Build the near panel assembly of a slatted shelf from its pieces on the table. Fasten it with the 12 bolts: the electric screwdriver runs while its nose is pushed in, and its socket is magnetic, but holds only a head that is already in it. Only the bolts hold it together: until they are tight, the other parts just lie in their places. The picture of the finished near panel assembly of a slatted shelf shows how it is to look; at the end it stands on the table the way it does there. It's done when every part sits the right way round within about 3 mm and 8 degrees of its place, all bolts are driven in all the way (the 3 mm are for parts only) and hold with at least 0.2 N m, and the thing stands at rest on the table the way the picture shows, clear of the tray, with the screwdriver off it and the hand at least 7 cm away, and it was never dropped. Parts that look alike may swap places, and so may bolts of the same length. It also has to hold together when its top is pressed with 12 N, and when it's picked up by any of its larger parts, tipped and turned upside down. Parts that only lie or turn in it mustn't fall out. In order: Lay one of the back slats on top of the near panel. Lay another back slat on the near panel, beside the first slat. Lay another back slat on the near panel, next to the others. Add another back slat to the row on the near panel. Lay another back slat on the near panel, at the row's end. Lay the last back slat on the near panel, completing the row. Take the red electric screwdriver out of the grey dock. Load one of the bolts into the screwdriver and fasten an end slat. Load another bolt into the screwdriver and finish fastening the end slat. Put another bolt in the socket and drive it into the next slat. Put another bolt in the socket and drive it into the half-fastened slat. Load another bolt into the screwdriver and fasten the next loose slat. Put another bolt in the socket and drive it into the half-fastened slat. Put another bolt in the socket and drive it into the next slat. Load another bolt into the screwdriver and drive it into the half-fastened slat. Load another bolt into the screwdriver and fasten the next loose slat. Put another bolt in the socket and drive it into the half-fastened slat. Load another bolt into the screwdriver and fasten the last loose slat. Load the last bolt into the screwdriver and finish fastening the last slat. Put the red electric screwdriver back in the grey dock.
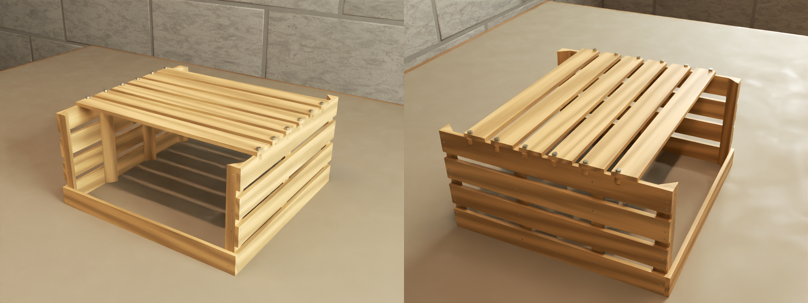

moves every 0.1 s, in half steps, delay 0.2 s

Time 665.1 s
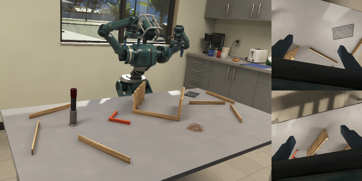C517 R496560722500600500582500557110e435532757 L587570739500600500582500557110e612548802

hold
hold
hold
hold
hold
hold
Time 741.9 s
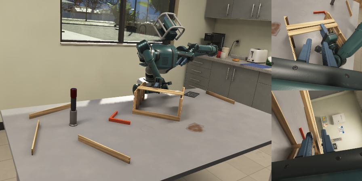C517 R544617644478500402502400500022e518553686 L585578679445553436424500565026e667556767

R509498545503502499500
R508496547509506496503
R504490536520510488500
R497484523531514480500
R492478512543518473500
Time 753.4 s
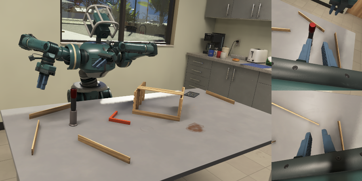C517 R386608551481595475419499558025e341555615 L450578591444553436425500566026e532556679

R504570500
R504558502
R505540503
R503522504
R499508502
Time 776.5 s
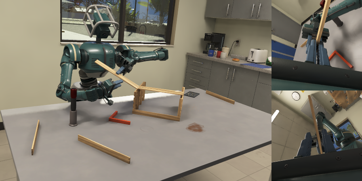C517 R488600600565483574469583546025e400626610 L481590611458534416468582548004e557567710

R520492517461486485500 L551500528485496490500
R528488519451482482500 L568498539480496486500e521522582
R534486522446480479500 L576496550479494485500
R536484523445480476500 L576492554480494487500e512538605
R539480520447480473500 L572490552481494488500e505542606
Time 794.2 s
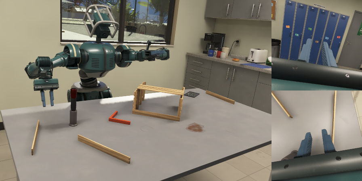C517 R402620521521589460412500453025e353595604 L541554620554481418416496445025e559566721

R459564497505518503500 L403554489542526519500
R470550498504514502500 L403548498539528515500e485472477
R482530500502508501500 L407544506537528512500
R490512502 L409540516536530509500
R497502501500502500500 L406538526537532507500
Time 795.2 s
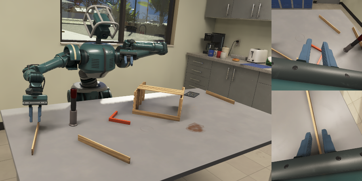C517 R390638520512591461405499470025e350599607 L494576623508549413400499490025e553555709

L497502501502502501500
hold
hold
hold
hold
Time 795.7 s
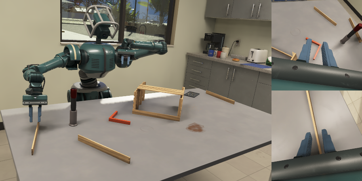C517 R390638520512591461405499470025e350599607 L491578624505553415400499494025e553555709

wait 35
R501500503
R502502505
R501506507
R503510508
R504514509
R504520509
R504526505
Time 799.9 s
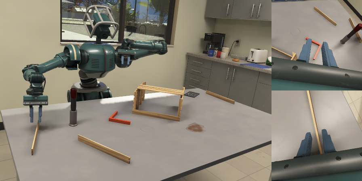C517 R391639521512591461405499470025e348599608 L491578624505553415400499494025e553555709

R503534499
R502540496
R503538495
R502532496
R500520496
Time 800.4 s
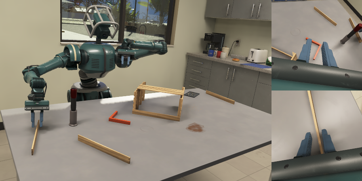C517 R392648522512591461405499470025e349602608 L491578624505553415400499494025e553555709

R499512497
hold
R500504500
R500502500500500500475
hold
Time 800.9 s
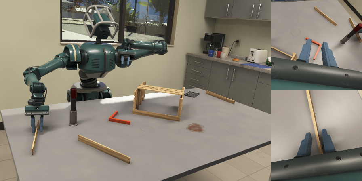C517 R392652521512591461405499470025e350603608 L491578624505553415400499494025e553555709

hold
hold
hold
hold
hold
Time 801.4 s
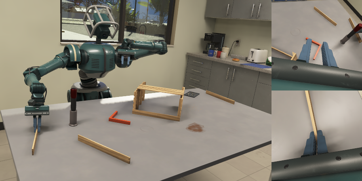C517 R392652521512591461405499470004e350603608 L491578624505553415400499494025e553555709

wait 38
R500496500
R498492499
R498482499
R499472497
R501454498497500501500
R504438502494498499500
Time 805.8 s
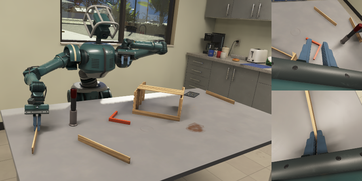C517 R392648521512591461405499470004e350602608 L491578624505553415400499494025e553555709

R508424506490496497500
R516418508485492495500
R522416509481490493500
R529412510478490491500
R532412512476490490500
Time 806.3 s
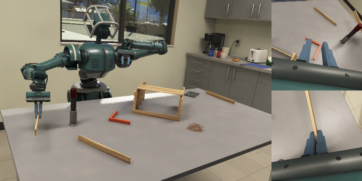C517 R395629522517586452406499465004e344597610 L491578624505553415400499494025e553555709

R533416510478490491500
R535418511479490489500e485478508
R541420512477490488500
R541424512477488488500
R540428509477488488500
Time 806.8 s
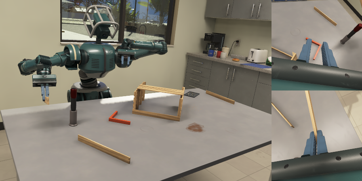C517 R404606526529572437410499457004e340591612 L491578624505553415400499494025e553555709

R540426509475488487500
R544424511471488485500
R539428511474488485500
R531444509478490486500
R520462506483492489500
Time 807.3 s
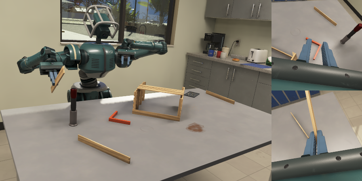C517 R415586529544551426415498448004e338590613 L491578624505553415400499494025e553555709

R512480504490494493500
R504490502
hold
hold
hold
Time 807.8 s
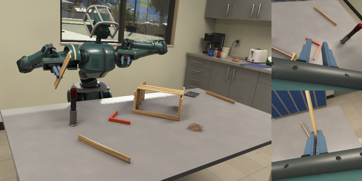C517 R418581530550542424417499444004e337589614 L491578624505553415400499494025e553555709

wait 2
Re496492503
Re493480505
Re490476506
Re491476504
Re493480505
hold
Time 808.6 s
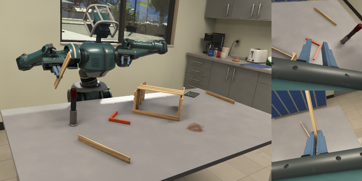C517 R418581530550542424417499444004e336585615 L491578624505553415400499494025e553554709

Re495482504
Le499504502
R500500500e494482504
Le498506504
Re493474505
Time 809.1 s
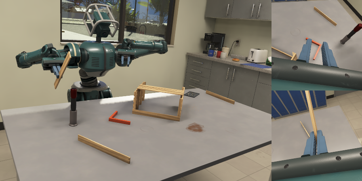C517 R418581530550543425417499444004e335582616 L491578624505553415400499494025e553554709

R502506501500500500500 Le497506501
Re495474506
Le499508502
Re496482503
Le499506502
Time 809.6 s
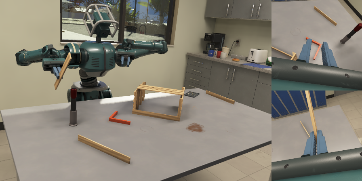C517 R418580530550541424417499444004e334578616 L491577624505553415400499494025e553553708

Re499490502
Le499506502
Re499490502
R500502500 Le499506502
Re499490502
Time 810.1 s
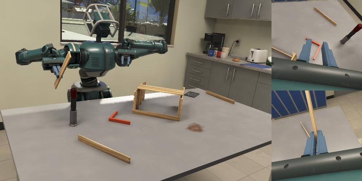C517 R418581530550542424417499444004e334578616 L491578624505553415400499494025e553554709

Le499506502
Re499490502
Le499506502
hold
R500504500502500501500
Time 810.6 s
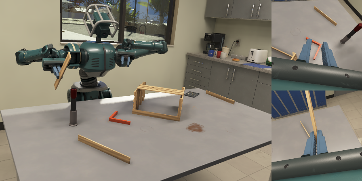C517 R418580530550542424417499444004e334578616 L491577624505553415400499494025e553553709

R500496500504500502500 L500496500
R497502501513500509500
R496506500523500516500
R496508503532500521500
R495508506536500525500
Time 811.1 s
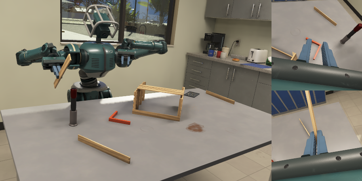C517 R417581530547552429417499444004e337578614 L491578624505553415400499494025e553554709

R495508506538500526500
R496506507536500523500
R497506505525500517500
R498504504514500512500
R499502502506502505500
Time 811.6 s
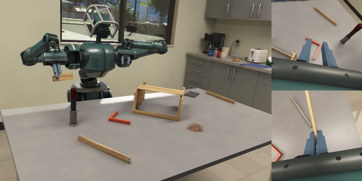C517 R416583531534580450418499443004e350575605 L491578624505553415400499494025e553554709

hold
R500500500500500500500
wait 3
B500501500
B499504500
B498508500
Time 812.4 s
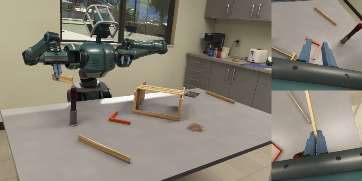C517 R416583531532582452417499444004e351574604 L491578624505553415400499494025e553554709

B497511500
B497515500
B496518500
B495522500
B494525500
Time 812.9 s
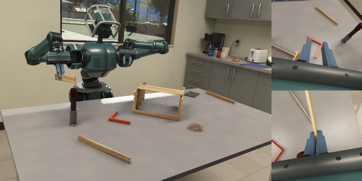C517 R420583535532582452417499444004e356574609 L495578628505553415400499494025e557554714

B494527500
B494529500
B493532500
B492534500
B492536500
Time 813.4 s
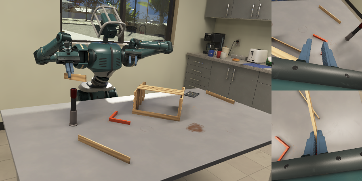C517 R430583546532582452417499444004e367574620 L505578639505553415400499494025e568554725

B492537500
B491538500
B491539500
B491540500
B491539500
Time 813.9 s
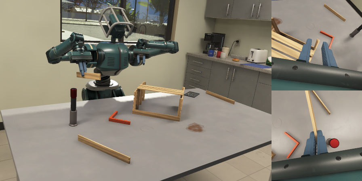C517 R444583561532582452417499444004e381574635 L519578654505553415400499494025e582554740

B491539500
B492538500
B492537500
B492536500
B492534500
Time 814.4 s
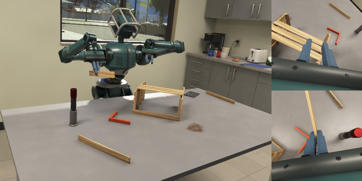C517 R459583576532582452417499444004e396574650 L534578670505553415400499494025e597554755

B493532500
B493530500
B494528500
B494525500
B495522500
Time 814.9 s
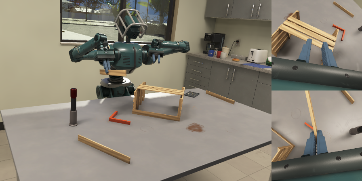C517 R471583589532582452417499444004e408574663 L546578683505553415400499494025e609554768

B496518500
B497515500
B497512500
B498508500
B499504500
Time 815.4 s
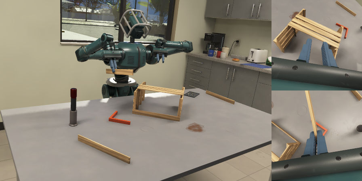C517 R479583597532582452417499444004e414574670 L554578690504553415400499494025e616554775

hold
hold
hold
hold
hold
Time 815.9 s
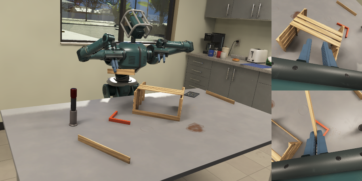C517 R480583598532582452417499444004e415574671 L555578691505553415400499494025e616554776

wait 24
R503500504499498502500 L503498499502502501500
R506502510495498506500 L505496498503504499500
R517506520490494515500 L513492491507508499500
R528510532485490521500 L520488483512514499500
R542514546479486528500 L531484475516520499500
R550516557475486532500 L537480472518524500500
